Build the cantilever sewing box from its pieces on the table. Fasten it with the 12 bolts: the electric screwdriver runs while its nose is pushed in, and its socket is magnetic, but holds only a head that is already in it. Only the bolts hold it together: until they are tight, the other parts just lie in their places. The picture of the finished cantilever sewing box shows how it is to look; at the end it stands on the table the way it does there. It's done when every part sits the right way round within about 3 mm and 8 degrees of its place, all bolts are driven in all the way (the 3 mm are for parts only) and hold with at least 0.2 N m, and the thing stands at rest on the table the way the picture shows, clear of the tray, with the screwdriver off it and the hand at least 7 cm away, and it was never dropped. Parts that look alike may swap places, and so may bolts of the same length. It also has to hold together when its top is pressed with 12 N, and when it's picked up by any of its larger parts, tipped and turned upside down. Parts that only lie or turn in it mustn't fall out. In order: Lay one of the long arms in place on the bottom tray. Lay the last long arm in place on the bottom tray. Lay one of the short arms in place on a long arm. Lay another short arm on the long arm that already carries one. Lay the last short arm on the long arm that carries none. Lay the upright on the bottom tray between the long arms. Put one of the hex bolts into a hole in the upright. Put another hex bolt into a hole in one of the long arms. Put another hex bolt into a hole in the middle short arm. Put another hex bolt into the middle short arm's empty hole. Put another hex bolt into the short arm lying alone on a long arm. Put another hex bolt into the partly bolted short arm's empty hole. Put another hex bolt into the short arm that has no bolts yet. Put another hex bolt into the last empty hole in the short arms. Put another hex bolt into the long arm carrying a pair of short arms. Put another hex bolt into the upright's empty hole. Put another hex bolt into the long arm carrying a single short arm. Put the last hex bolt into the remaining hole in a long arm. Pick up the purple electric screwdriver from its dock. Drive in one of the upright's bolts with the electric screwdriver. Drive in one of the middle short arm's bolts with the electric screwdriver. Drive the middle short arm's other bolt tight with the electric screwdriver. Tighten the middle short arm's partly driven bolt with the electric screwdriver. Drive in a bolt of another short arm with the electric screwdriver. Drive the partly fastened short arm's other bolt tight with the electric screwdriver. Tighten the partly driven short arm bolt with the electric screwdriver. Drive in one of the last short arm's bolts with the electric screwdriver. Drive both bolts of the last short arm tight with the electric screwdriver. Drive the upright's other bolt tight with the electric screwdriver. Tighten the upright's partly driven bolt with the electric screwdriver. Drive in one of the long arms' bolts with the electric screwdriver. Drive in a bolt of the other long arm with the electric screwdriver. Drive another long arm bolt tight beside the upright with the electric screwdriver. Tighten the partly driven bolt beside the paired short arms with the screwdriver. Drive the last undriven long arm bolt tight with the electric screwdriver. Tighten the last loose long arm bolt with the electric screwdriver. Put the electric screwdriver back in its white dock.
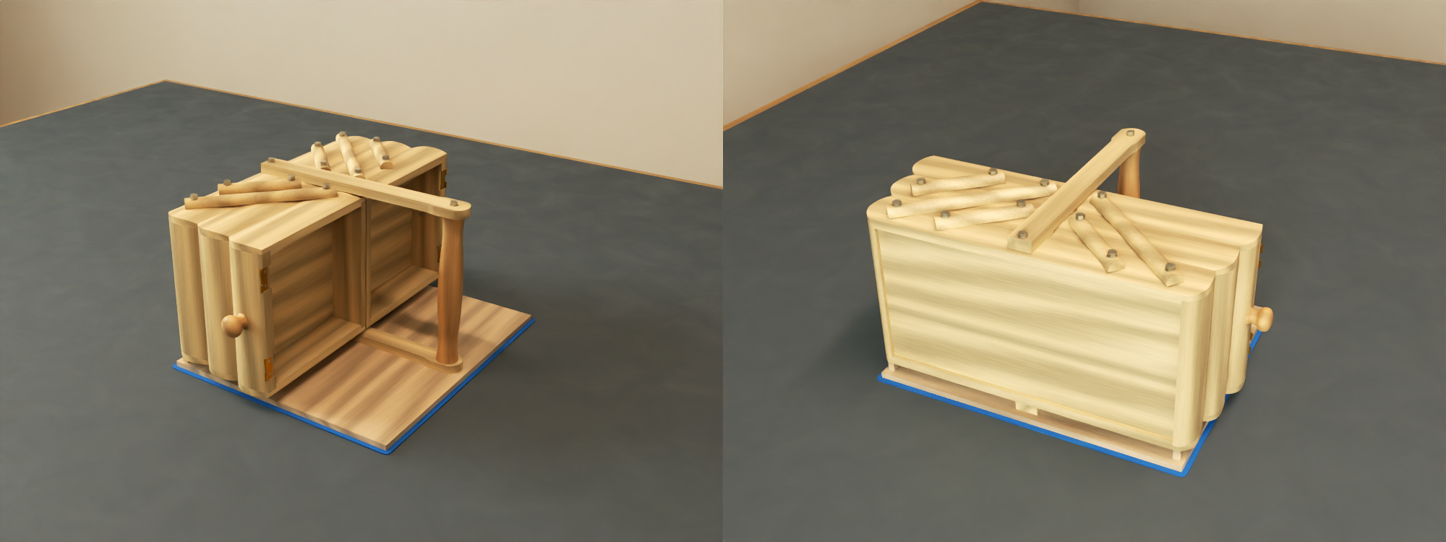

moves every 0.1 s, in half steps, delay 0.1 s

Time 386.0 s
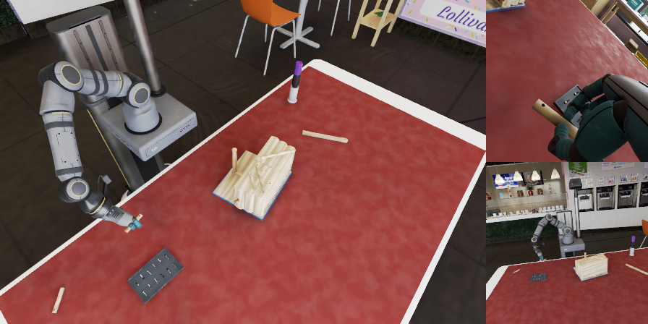C552 R423709353505599516589502454001t516530590i516549592m506537553e380623419

R616442530504470501500t500506497
R618446530504470501500
R620450532504468501500
R620452532502468500500
R620456532502468500500i500494497
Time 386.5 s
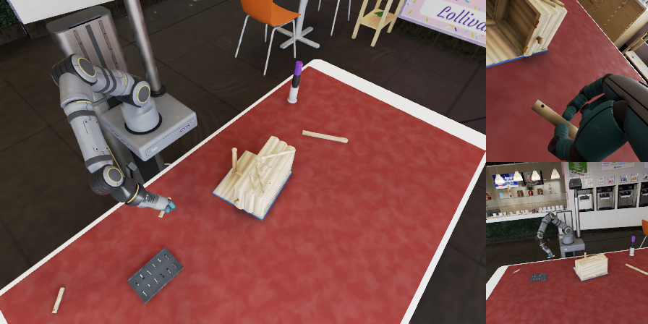C552 R450697360500598519597505477001t515530590i516549592m506537553e392619419

R622458533502468500500
R624460533503468503500
R623464535503466503500
R613474533501466502500
R600486528502468500500
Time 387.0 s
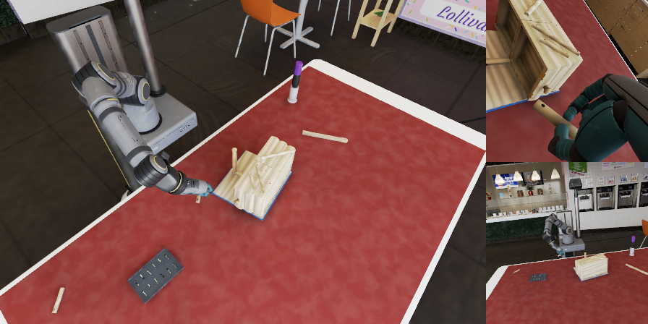C552 R477688367493598521600507503001t515530590i515549592m506537553e405621414

R577502520502476500500
R553518512500482500500
R528522505500490500500
R510514500
hold
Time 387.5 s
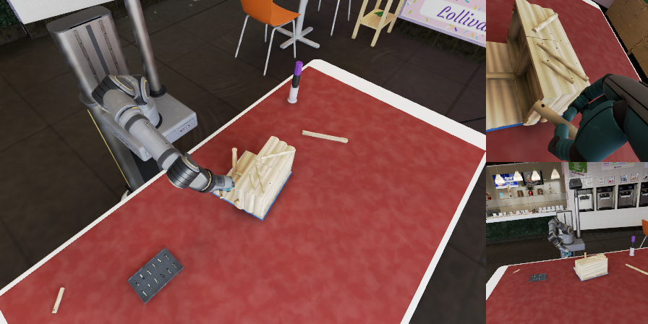C552 R491690371488597520598508519001t515530590i515549592m506537553e417628409

hold
hold
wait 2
B501503500
B505513500
B511528500
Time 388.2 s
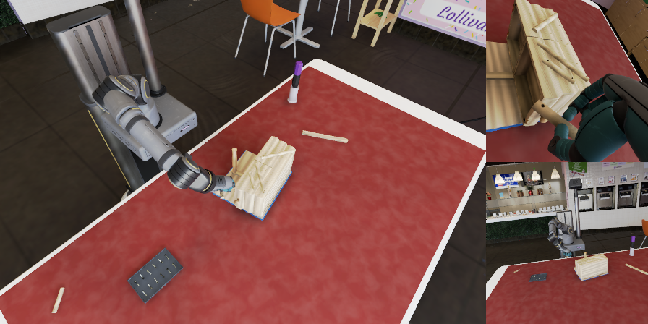C552 R491690371489597520598507519001t515530590i515549592m506537553e418629409

B516541500
B520551501
B521555501
B521555501
Rt500506497 B519551500
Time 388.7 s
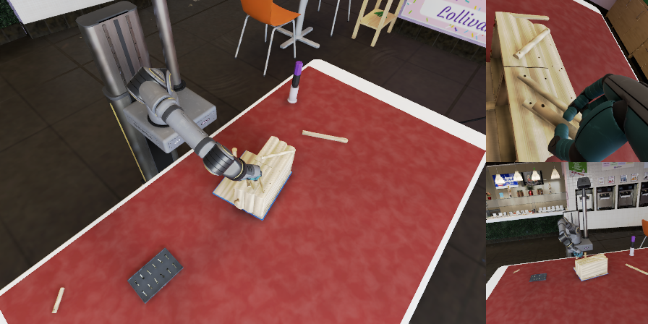C552 R514690383489597520598508519001t515530590i515549592m506537553e438629419

B516542500
B511529500
B506514500
hold
hold
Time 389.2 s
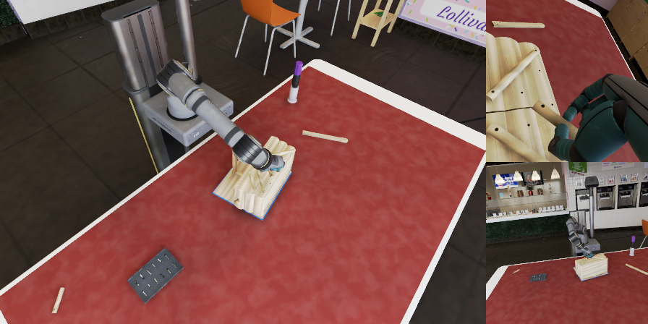C552 R530690391488597520598508519001t515530590i515549592m506537553e456629429

hold
hold
hold
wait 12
R500502500t499506497
R500516500
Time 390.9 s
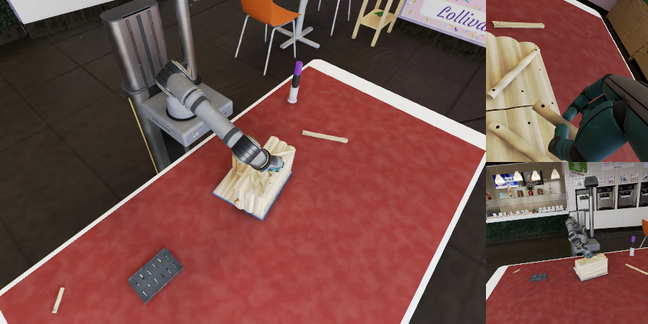C552 R529690391489597520598507519001t515530590i515549592m506537553e456629428

R500532500
R500544500500498500500
R500546500t501506497
R500538500
R500528500
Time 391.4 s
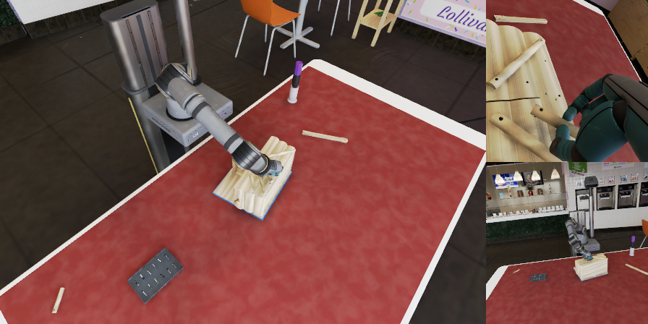C552 R529697391488597520598508520001t514530590i515549592m506537553e456631427

R500516502
hold
R500502500
hold
hold
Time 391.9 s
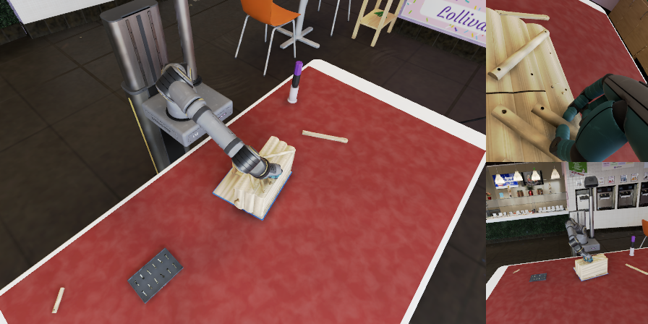C552 R529700391488597520598507520001t514530590i515549592m506537553e456632426

hold
hold
hold
hold
hold
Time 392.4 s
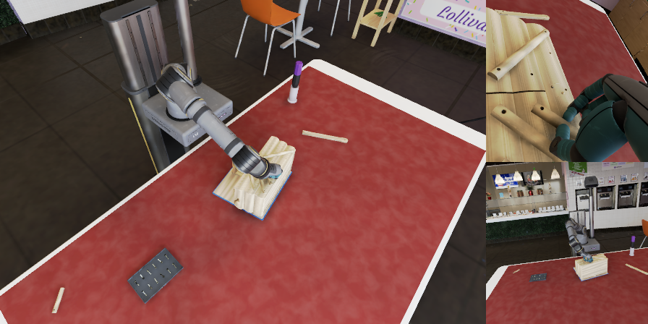C552 R530700391488597520598507520000t514530590i515548591m506537553e456632426

R500500500500502498500
R498500500500508498500
R498500500499512498500
R498500500498510500500
R498500501500506500500
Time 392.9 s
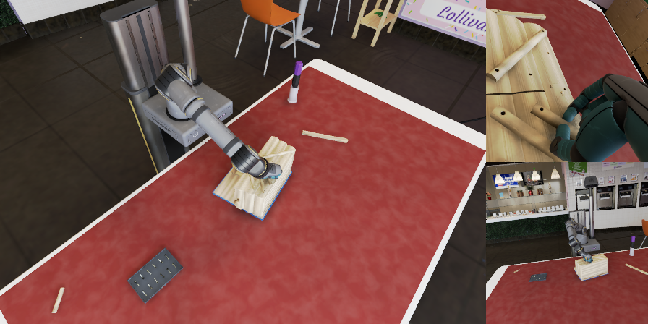C552 R529700391490597520598507516000t514530590i515548591m506537553e455631427

R498500500
hold
hold
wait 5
R500502500t501504498i501497498
Rt500501500i500499500
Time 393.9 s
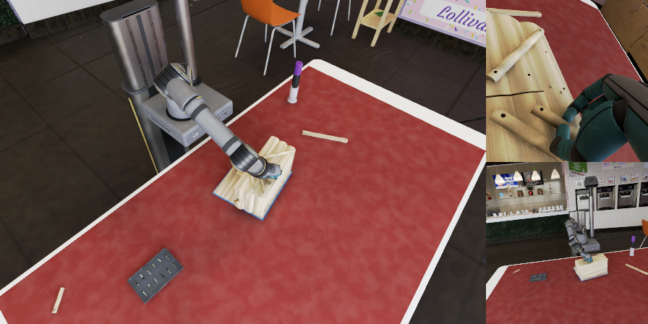C552 R529700391490597520599507514000t514530590i515548591m506537553e455630427

Rt500499500i500501500
Rt500498500i500502500
Rt500497500i500503500
Rt500496500
Rt500495501i499504500
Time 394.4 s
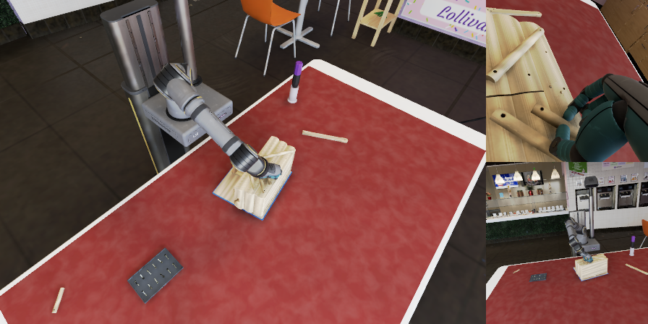C552 R529700391490597520599507514002t514529589i515550591m506537553e455630427

Rt500494501i499504500
Ri499503500
Rt500495501i500501500
Rt500495502
hold
hold
Rt499497501
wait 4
Rt499497502
R499490496
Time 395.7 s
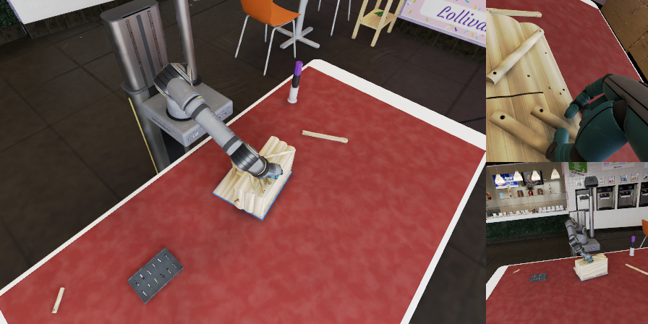C552 R530700391490597520599507514008t514525589i515554591m506537553e455630427

R497472493
R501452480t499498502
R504440466t501501500m500499504
R506444458t501502499m500499506
R503454460t501502499m500499507
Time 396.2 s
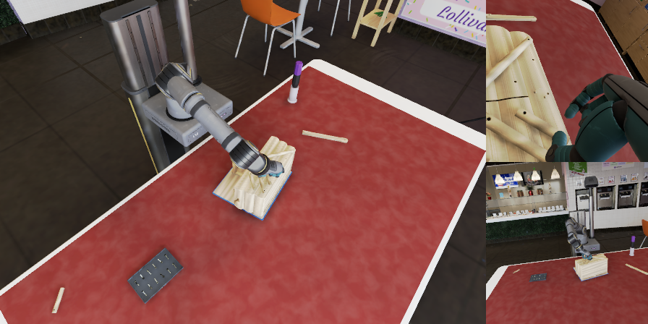C552 R530692387491598520599507514010t514523591i515554591m506537555e456630428

R502470474m500500505
Rm500500504
R501496496
hold
hold
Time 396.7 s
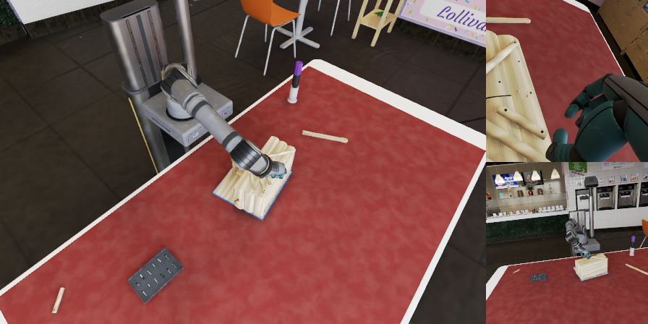C552 R530687382490597520599507514008t514524590i515554591m506536562e459633426

hold
R500498500
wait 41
B499497500
B498490500
B496479500
B494467500
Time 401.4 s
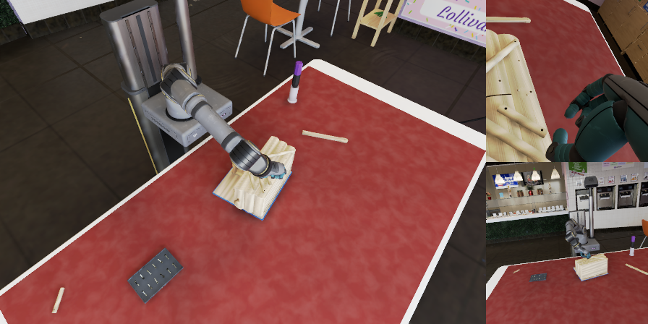C552 R529687382490597520599507514008t514524590i515554591m506536562e458633425

B491457499
B489448499
B488441499
B487436499
B486434499
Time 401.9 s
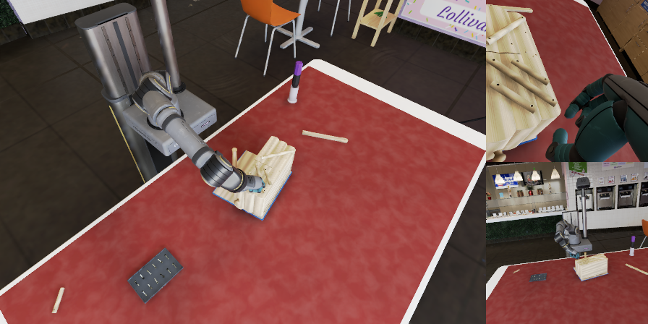C552 R510687367490597520599507514008t514524590i515554591m506536562e439633411

B486433500
B487434500
R500500500 B487438499
B488444499
B490451499
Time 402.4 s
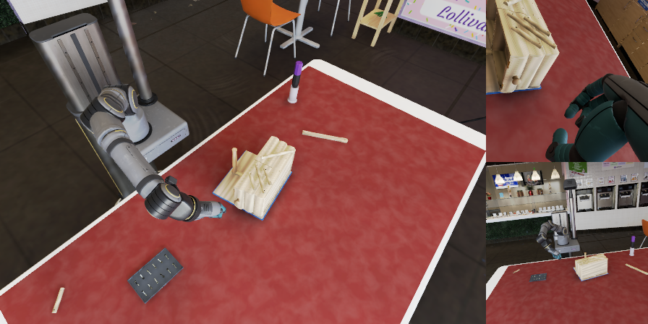C552 R481687346491597520599507513008t514524590i515554591m506536562e411633391

B492460500
B494471500
B496483500
hold
hold
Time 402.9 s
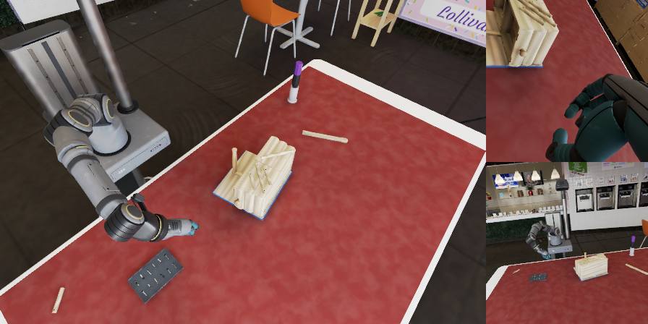C552 R465687335491597520599507513008t514524590i515554591m506536562e395633379

hold
hold
hold
hold
hold
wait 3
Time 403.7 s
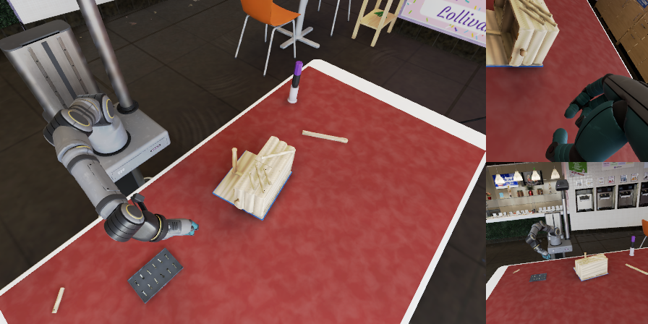C552 R466687335491597520599507513008t514524590i515554591m506536562e395633379

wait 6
R498498500500502500500
R492488498500508500500
R485480494500520500500
R467478490498538500500
R449486488498556500500t500499500i500502500
R430494483499570498500
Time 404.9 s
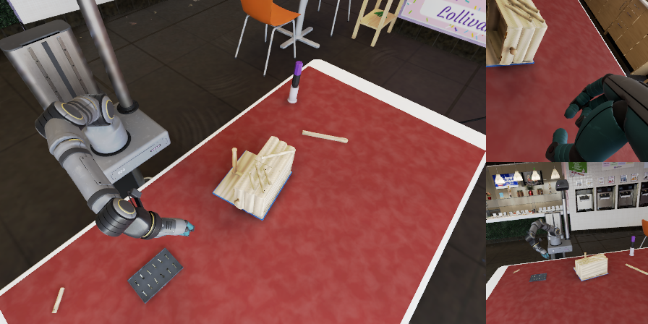C552 R462684334494598521600507497008t514524590i515554591m506536562e391629381

R418500481499580498500
R409508478499584498500t500499500
R407512478498586500500
R405518477498586500500
R403520477498588501500
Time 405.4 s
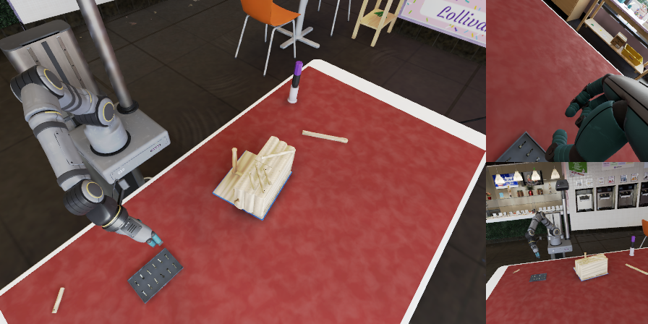C552 R443685329509598518579505439010t514523590i515556591m506536562e380613396

R401524476498588501500
R401526476498586501500
R401530476500586502500
R401532476500586502500
R403536477500586502500
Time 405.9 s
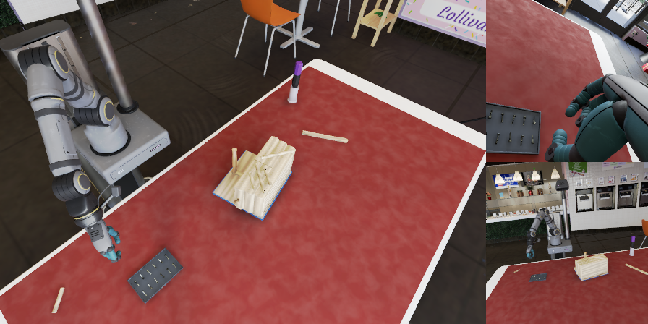C552 R421691324518598508522504403010t514523590i515556591m506536562e382605408

R403538477497586503500
R405542477499586504500
R405542477499586506500
R403542477499588506500
R403542477498588508500
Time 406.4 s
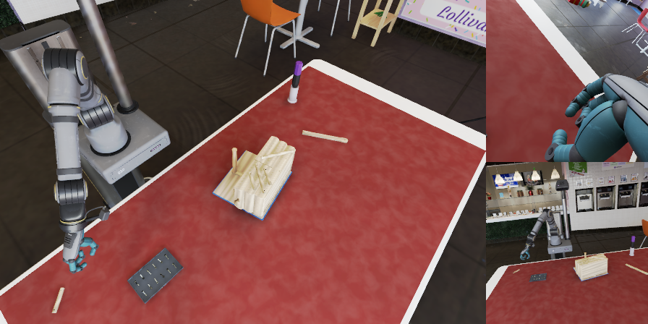C552 R399700319518598495456504410010t514523590i515556591m506536562e394607409

R405544475498588508500
R408550474500586508500
R414552473501586506500
R422554475501584504500
R437550481501574504500
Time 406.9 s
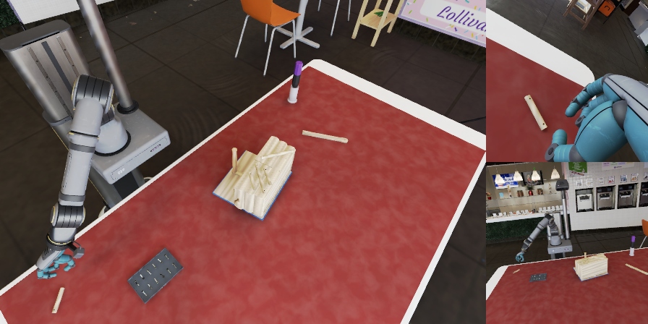C552 R377711313508599486409501459010t514523590i515556591m506536562e410619398

R452546485501562504500e505570444
R468542488501542502500
R481536493500526502500
R490524498
hold
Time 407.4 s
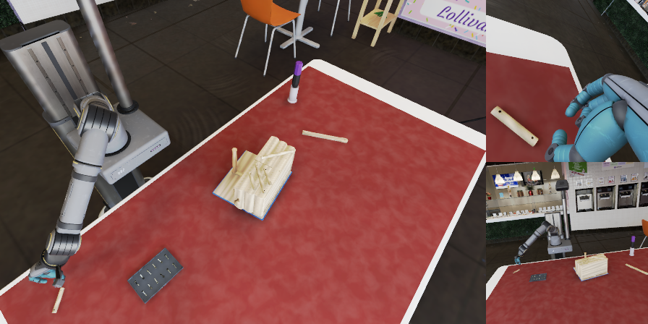C552 R368721310500599484400499496010t514523590i515556591m506536562e412634386

R500502500500500500500
hold
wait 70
R499504494
R500518482
R502534467500502500500
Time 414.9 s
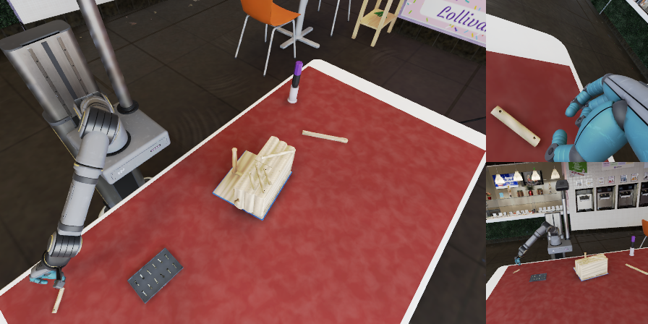C552 R368722310500599484400499497010t514523590i515556591m506536562e412635386

R504550456
R504558456
R503556468499500498500
R502544484
R501526494
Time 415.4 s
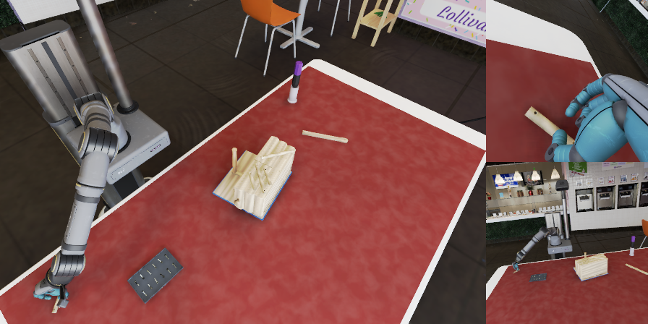C552 R369733302500599485400500498010t514523590i515556591m506536562e409647379

hold
hold
R500498500
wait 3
R500502500
R500504500
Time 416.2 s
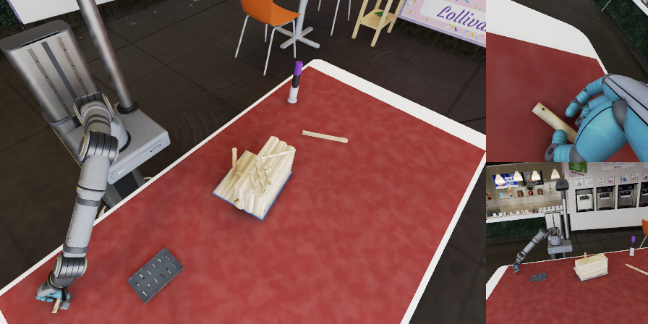C552 R369735301501599484400500498010t514523590i515556591m506536562e409649378

R500506500
R500506500
R500506500
R500508500
R500508500
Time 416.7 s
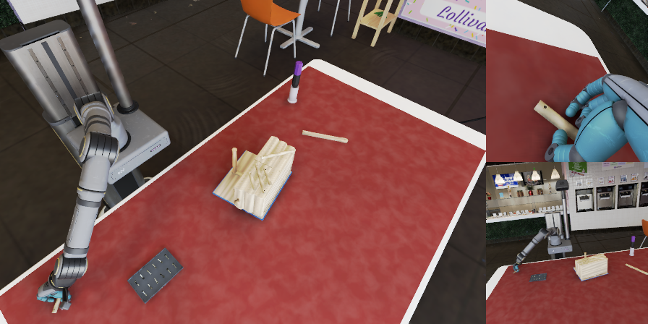C552 R369737301501599484400500497010t514523590i515556591m506536562e409650377

R500510500t500503501i500497501
Rt500501500i500499500
R500510500t500503500i500497500m500500498
Rt500503499i500498499m500500497
R500508500
R500506500m500500497
Rm500500497
Rt500502501
Ri500499501m500500498
